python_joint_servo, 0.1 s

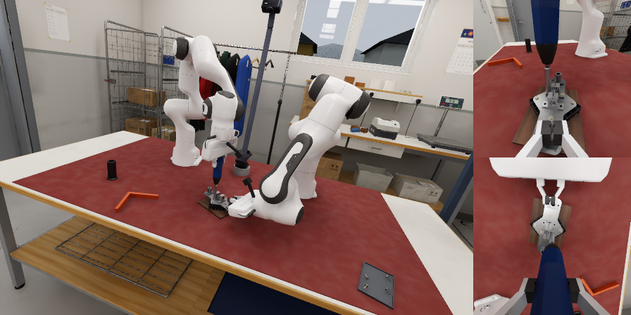R joints 36 3 9 134 -1 43 -31, 422 1 212, 0 0 -100, 97 -23 0, 34. L joints -17 37 27 133 72 66 17, 440 97 74, -27 -94 -20, -96 27 0, 3. Camera 1262 304 576, -90 -25 -35, -31 94 13
right.servo_j([0.632, 0.060, 0.152, 2.334, -0.014, 0.750, -0.548])
right.gripper.move(0.034)
left.servo_j([-0.294, 0.654, 0.472, 2.320, 1.259, 1.147, 0.298])
left.gripper.move(0.003)

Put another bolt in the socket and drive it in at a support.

right.servo_j([0.632, 0.064, 0.151, 2.341, -0.013, 0.739, -0.539])
right.gripper.move(0.024)
left.servo_j([-0.292, 0.657, 0.471, 2.319, 1.259, 1.142, 0.297])
left.gripper.move(0.007)
